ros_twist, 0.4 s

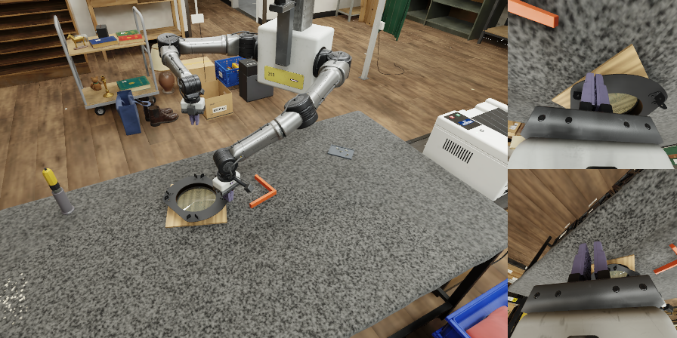R 471 -229 180, 0 0 -100, -50 87 0, 9. L 682 103 64, 0 1 -100, 98 -18 0, 1. Base. Camera 1360 661 942, -64 -42 -65, -55 84 0

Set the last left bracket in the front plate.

right_twist: {linear: {x: 0.000, y: 0.000, z: 0.000}, angular: {x: 0.00, y: 0.00, z: 0.00}}
right_gripper: {position: 0.010}
left_twist: {linear: {x: 0.001, y: 0.002, z: -0.008}, angular: {x: 0.00, y: 0.01, z: 0.01}}
left_gripper: {position: 0.004}
cmd_vel: {linear: {x: 0.000, y: 0.000}, angular: {z: 0.000}}
